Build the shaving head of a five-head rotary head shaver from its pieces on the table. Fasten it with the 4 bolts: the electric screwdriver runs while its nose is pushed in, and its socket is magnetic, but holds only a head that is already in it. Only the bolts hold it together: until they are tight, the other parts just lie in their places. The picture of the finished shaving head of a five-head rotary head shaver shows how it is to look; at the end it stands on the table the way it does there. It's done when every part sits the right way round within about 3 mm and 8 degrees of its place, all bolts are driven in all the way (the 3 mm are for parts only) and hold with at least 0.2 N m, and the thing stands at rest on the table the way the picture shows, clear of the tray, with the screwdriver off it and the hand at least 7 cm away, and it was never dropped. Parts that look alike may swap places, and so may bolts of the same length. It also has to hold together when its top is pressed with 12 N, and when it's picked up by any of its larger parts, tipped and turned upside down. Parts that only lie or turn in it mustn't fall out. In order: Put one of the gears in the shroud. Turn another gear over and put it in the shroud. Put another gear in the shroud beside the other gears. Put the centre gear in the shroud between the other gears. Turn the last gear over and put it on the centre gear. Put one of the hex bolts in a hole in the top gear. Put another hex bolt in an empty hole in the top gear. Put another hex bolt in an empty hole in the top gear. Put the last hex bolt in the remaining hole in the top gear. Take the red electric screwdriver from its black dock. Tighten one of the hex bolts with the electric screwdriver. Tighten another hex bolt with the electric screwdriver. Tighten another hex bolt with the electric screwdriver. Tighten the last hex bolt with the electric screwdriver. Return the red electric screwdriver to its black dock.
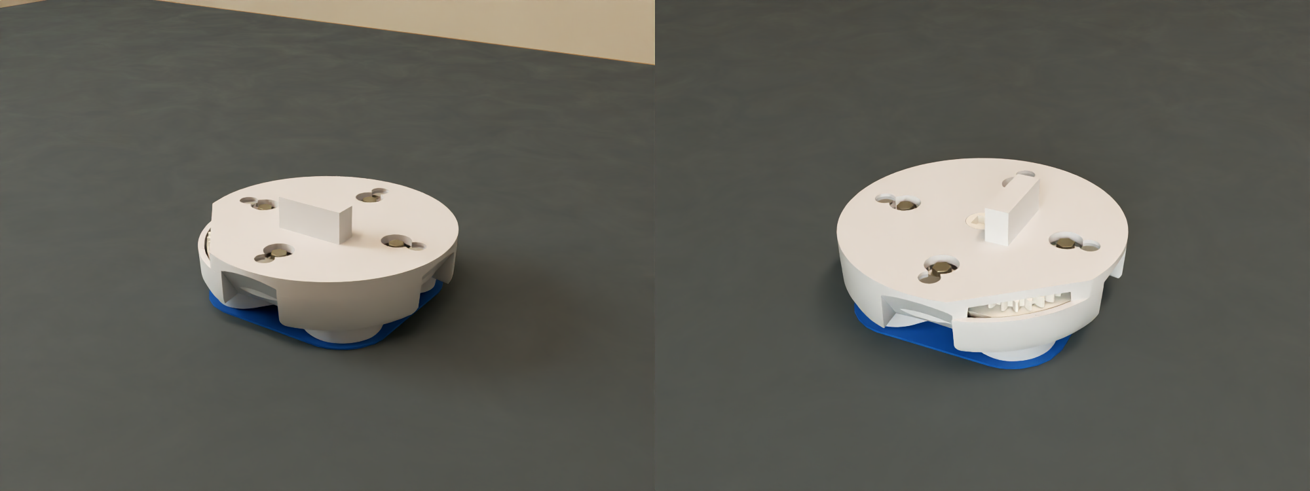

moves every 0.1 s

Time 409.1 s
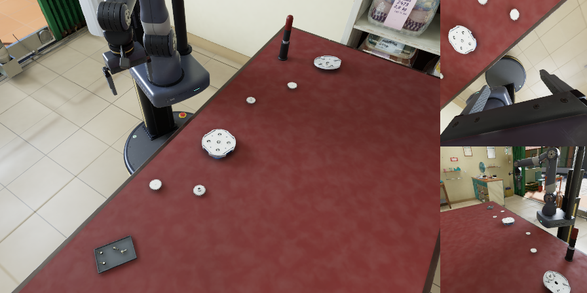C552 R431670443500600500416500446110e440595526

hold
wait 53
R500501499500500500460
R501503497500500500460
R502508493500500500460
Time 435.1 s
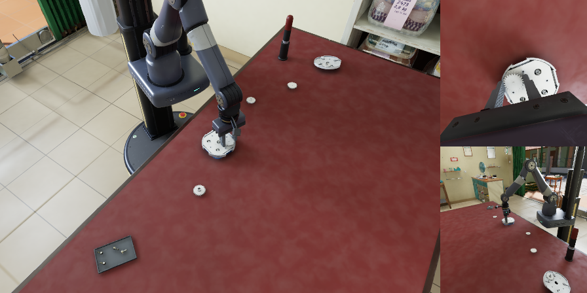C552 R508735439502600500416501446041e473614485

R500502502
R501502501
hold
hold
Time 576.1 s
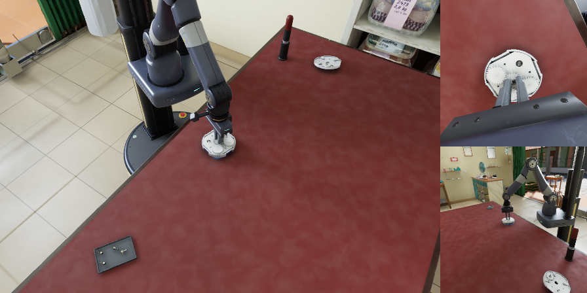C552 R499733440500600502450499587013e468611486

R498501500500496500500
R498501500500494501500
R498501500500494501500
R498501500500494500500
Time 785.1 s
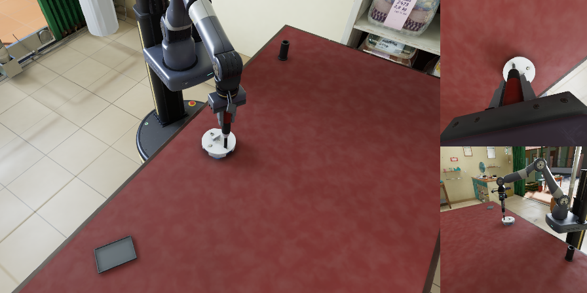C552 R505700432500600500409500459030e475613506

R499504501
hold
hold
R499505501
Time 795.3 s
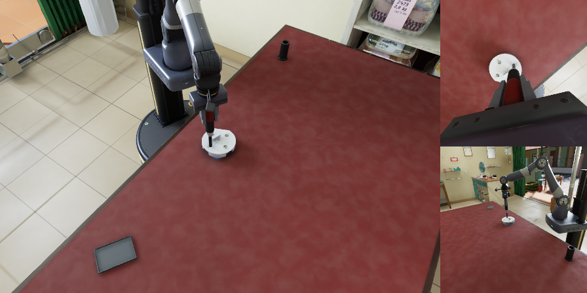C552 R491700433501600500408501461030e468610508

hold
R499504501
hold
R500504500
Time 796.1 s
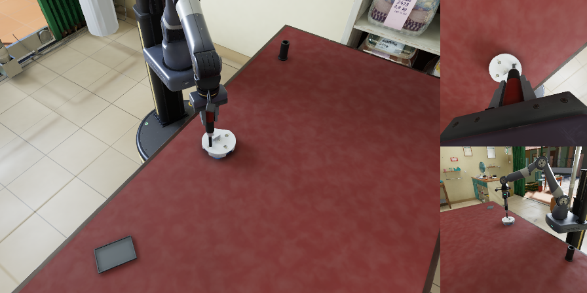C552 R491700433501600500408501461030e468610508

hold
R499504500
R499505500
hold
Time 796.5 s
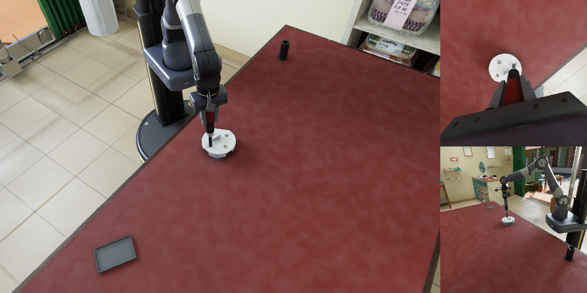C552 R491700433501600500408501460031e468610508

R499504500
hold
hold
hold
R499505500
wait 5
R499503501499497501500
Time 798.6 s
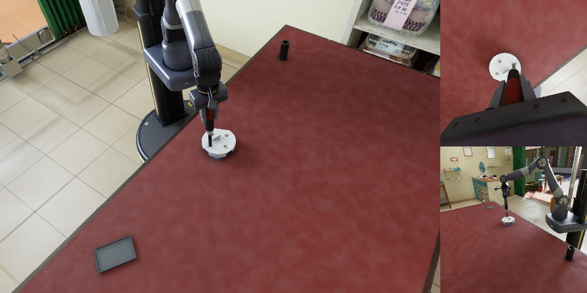C552 R491697433501600500411501455031e468609509

R500490502500502500500
R502485503500504501500
R506485506500504501500
R512489511500503500500
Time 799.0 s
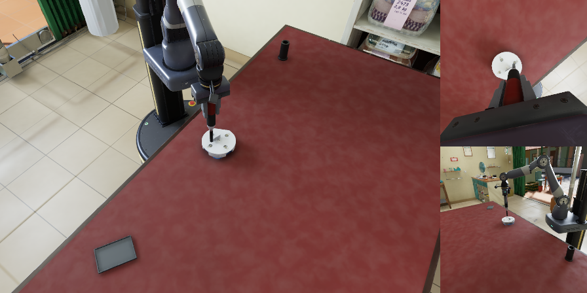C552 R493692435499600500408500460031e468608511

R518493516
R522496519
R522499519
R520501518
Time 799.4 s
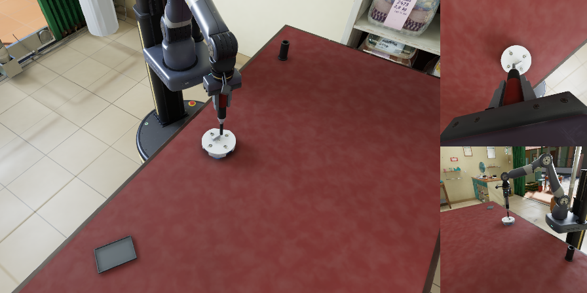C552 R502691442500600500408500461031e471606516

R516504515
R509507509
R503508504
R500506501
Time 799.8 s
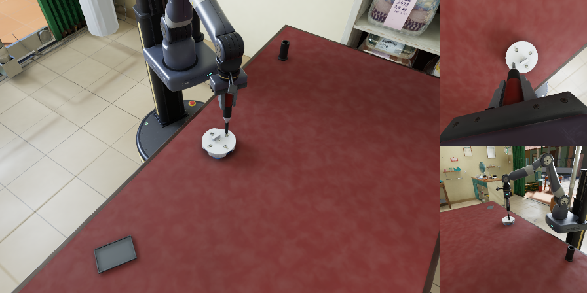C552 R506695446500600500408500461031e472606517

R500504501
hold
hold
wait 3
R499500500
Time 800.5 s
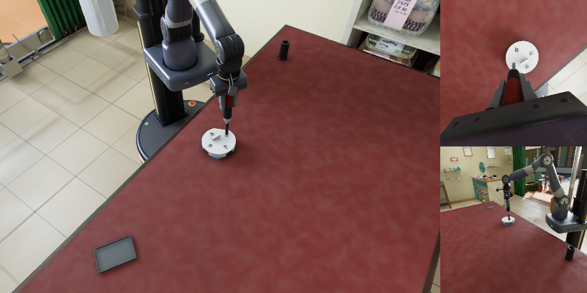C552 R506696446500600500408500461031e473606517

R499502500
R499504501
R499505501
R500505500
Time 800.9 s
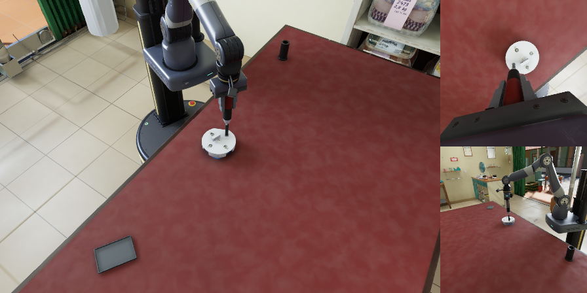C552 R506698446500600500408500461031e473606516

R499505500
hold
R499503501
hold
R499503501
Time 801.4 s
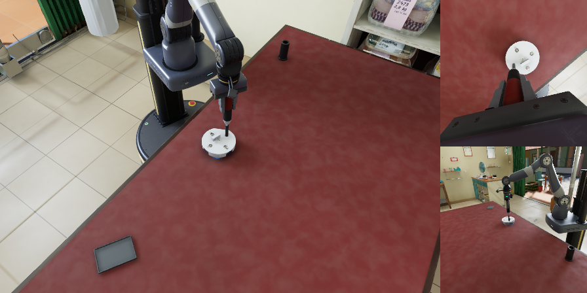C552 R506699446500600500408500461031e473607516

R499504501
hold
hold
R499503500
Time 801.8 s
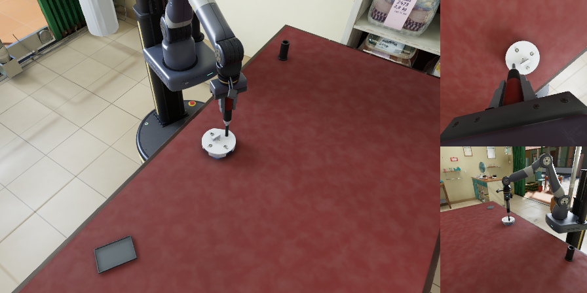C552 R506699446500600500408500461031e473607516

R499504500
hold
hold
R499504501
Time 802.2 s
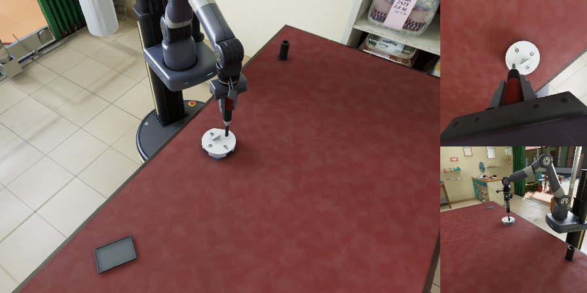C552 R506699445500600500408500461031e473607515

hold
hold
hold
hold
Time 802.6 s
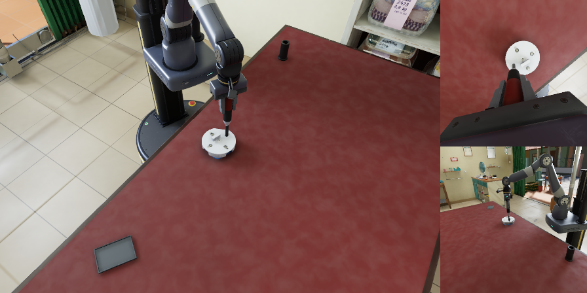C552 R506699446500600500408500461031e473607516

hold
hold
hold
R499504500
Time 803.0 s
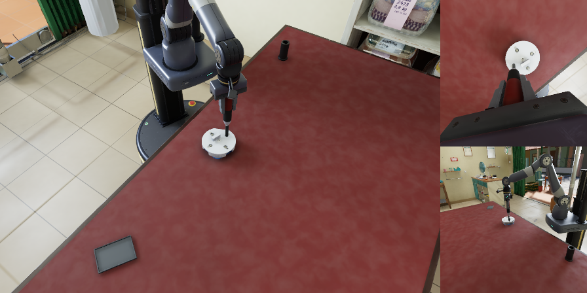C552 R506699446500600500408500461031e473607516

hold
R499504500
hold
hold
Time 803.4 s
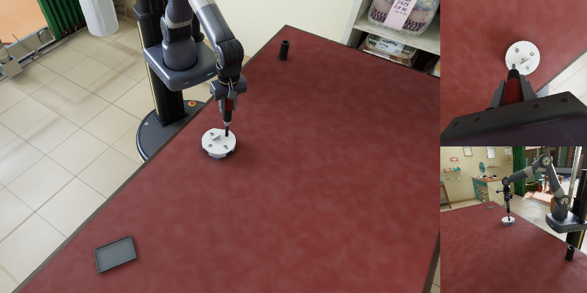C552 R506700445500600500408500461031e473607515

R499504501
hold
R499504500
R499504500
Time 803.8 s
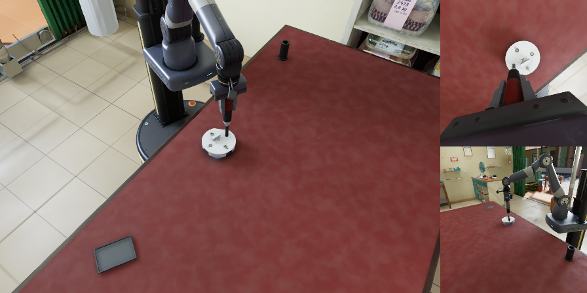C552 R506700446500600500408500461031e473607515

hold
R499504501
hold
R499504500
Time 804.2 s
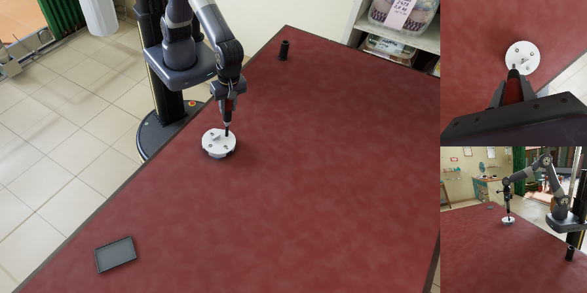C552 R506700446500600500408500461031e473607515

R499504500
hold
hold
R499505501
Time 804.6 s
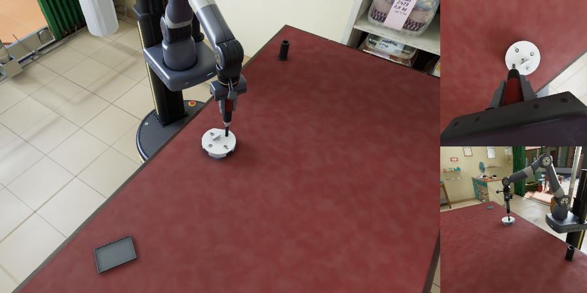C552 R506700445500600500408500461031e473607515

hold
R499504500
hold
hold
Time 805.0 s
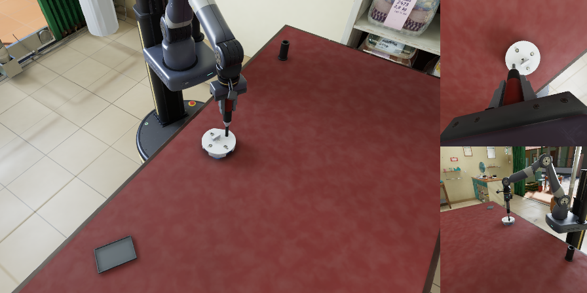C552 R506700446500600500408500461031e473607515

hold
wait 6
R499503500500498500500
R500500500500495500500
R500496500500495500500
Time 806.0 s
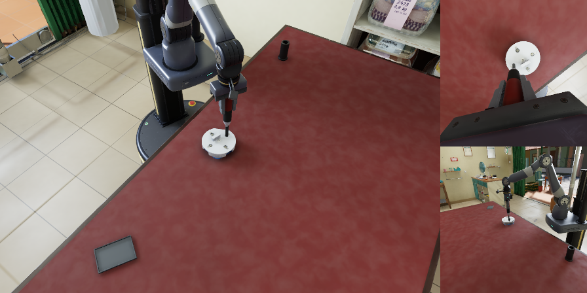C552 R506700445500600501410500456031e473607515

R499491501
R499491501499499500500
hold
hold
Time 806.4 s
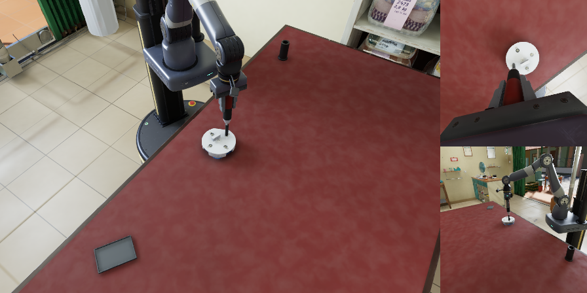C552 R506697446500600500411500455031e473606516

hold
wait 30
R499496500500501500500
R499492500500502500500
R499486501500503500500
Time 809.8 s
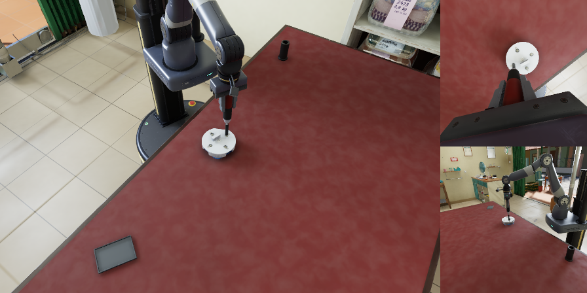C552 R506696445500600500410500456031e473606517

R500480502500503499500
R501474504501503499500
R503471509
R508473518500501500500
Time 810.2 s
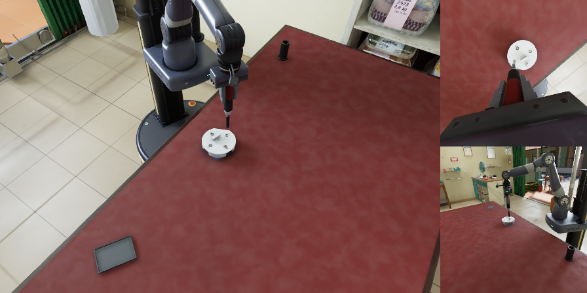C552 R507686447500600501408501460031e471604520

R513480527500501500500
R518486536
R521492542
R522495543
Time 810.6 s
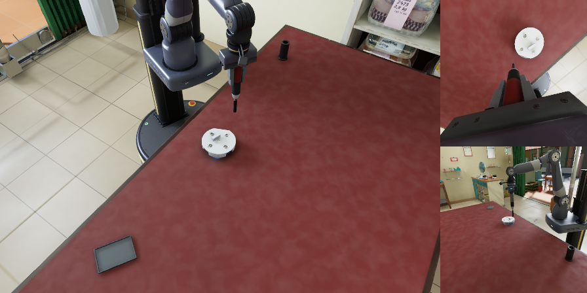C552 R515680462500600500408500461031e470600531

R522496543
R522496543
R523496544
R522497544
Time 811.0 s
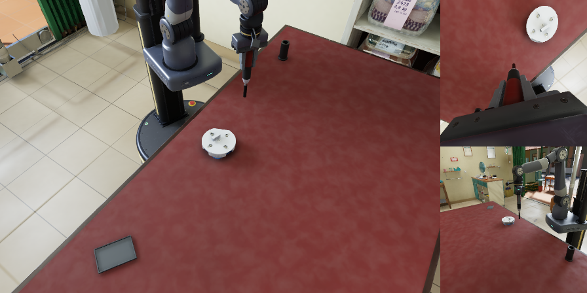C552 R525679481500600500408500461031e469598540

R523498544
R523497545
R523497544
R523497545501500499500
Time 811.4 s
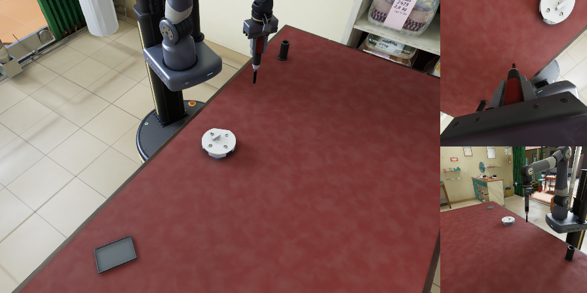C552 R536678500500600500408500461031e468597546

R522497544
R522497544
R522496543
R522496543
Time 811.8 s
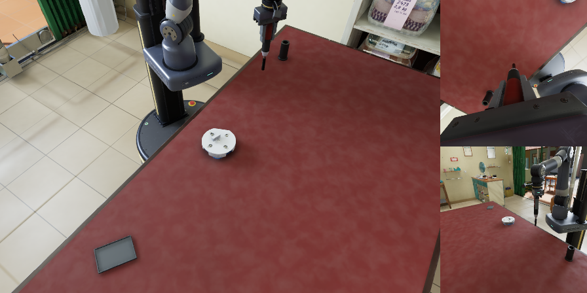C552 R546677520501600501408501461031e470597550

R523497543
R524497543
R523497544
R523497544
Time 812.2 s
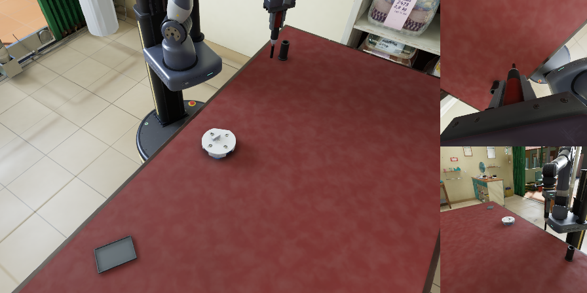C552 R556677539501600501408501461031e475598553

R522497543
R522497544
R522497544
R522496543
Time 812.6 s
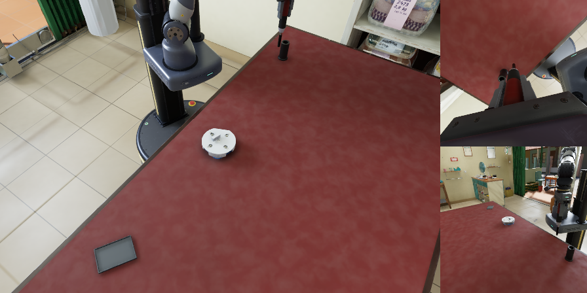C552 R566676559501600500408501461031e483600557

R521496542
R519500538
R516504531
R511507521
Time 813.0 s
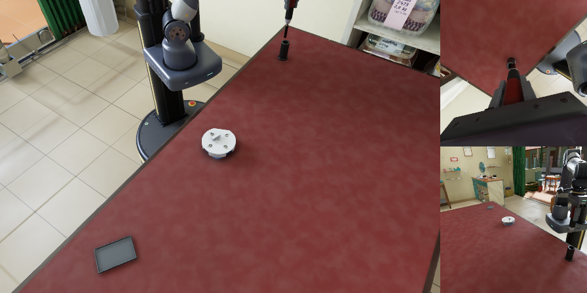C552 R575676575501600501408501461031e492604562

R506508513
R502506506
R500504501
R499502499
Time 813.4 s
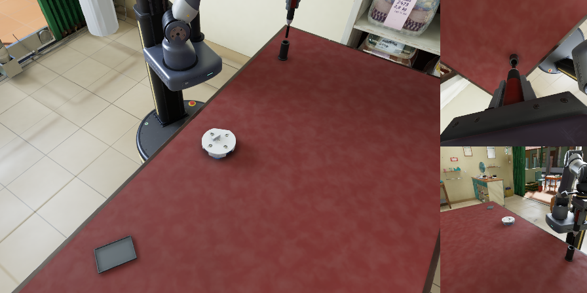C552 R577680579501600501408501461031e495605564

hold
hold
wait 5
R499501499
R499504499
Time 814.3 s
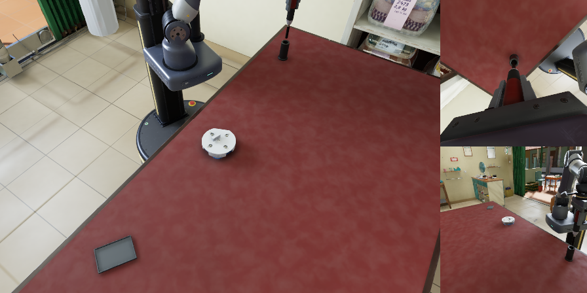C552 R577680579501600501408501461031e495605564

R499507499
R499510498
R499511498
R499513498
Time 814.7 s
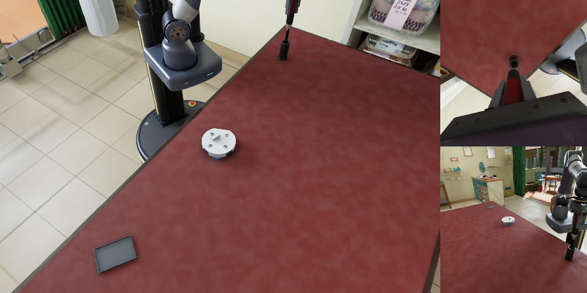C552 R577685578501600501408501461031e496606564

R499515499
R499518499499499500500
R499520500
R499522500500500500500
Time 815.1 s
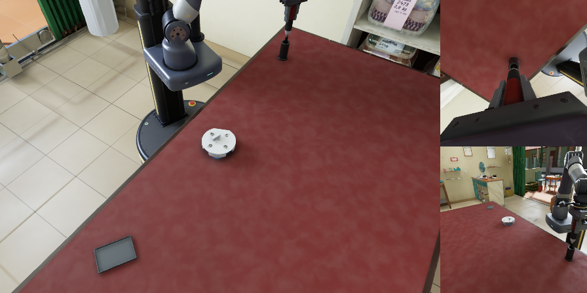C552 R577694578501600500408501460031e498607564

R499521500
R499519500
R499515500
R499510499
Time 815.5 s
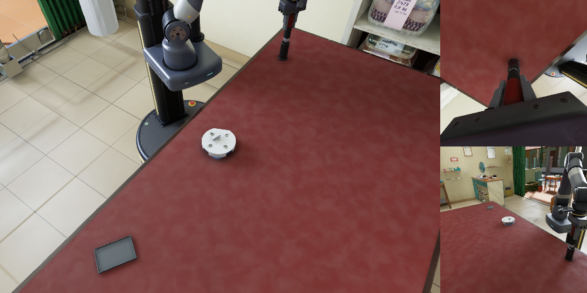C552 R577703578501600500408501460031e501609565

R499505499
R499503499
hold
hold
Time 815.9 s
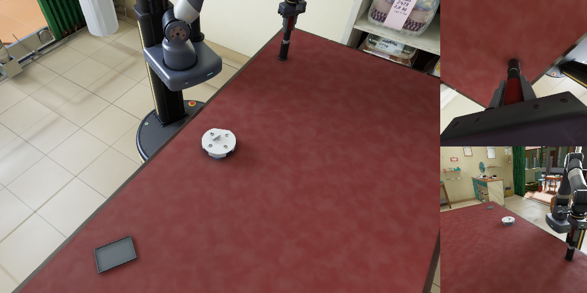C552 R577705578501600501408501460031e502609565

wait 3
R499500499
R499501499
R499503499
R499498499
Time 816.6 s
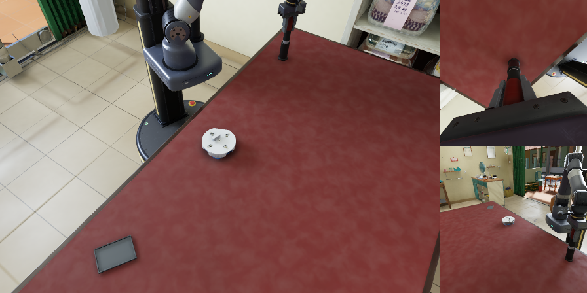C552 R577706578501600501408501460031e502609565

hold
hold
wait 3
R499499499500500500517
hold
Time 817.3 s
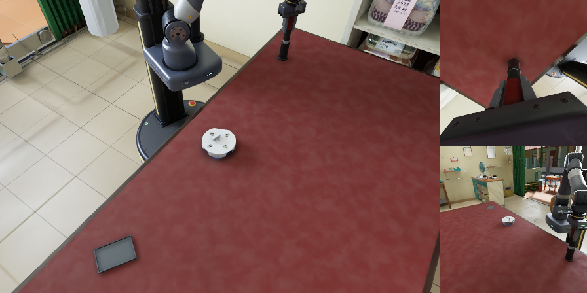C552 R577705578501600501408501460032e502609565

hold
hold
hold
hold
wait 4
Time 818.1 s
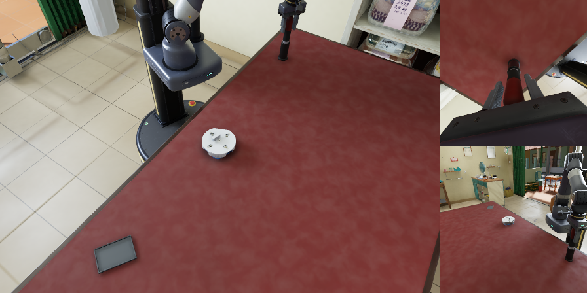C552 R577705578501600501408501460048e502609565

R499497500
R499494500
R499487500
R499479500
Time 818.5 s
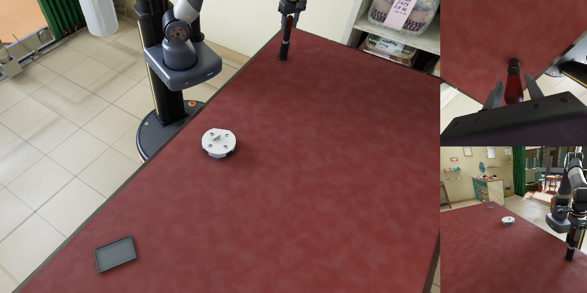C552 R577701578501600501408501460048e501608564

R499470500
R499465500
R499466499
R500471499
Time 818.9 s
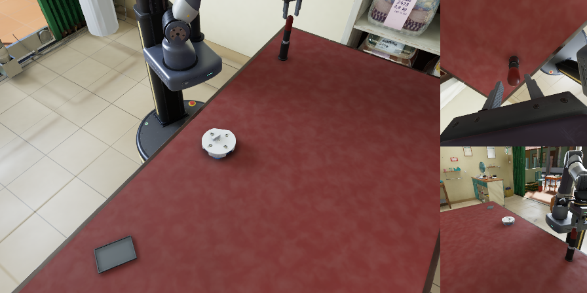C552 R577687578501600501408501460048e496606564

R500478499
R499485500
R499491500
hold
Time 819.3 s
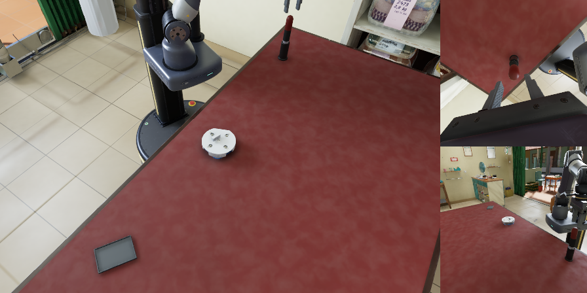C552 R577681578501600501408501460048e495605563

hold
hold
hold
hold
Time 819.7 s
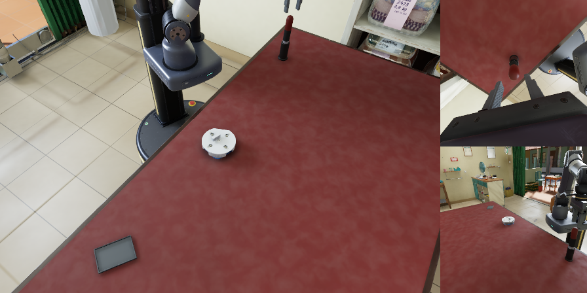C552 R577681578501600501408501460048e495605563

hold
hold
hold
hold
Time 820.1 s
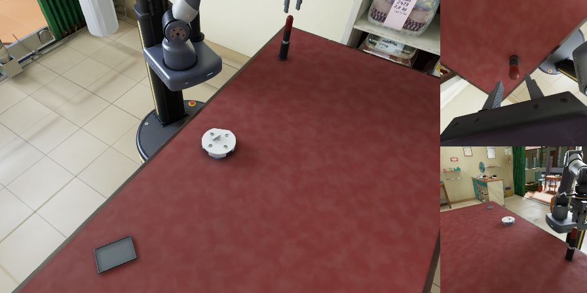C552 R577681578501600501408501460048e495605563

done
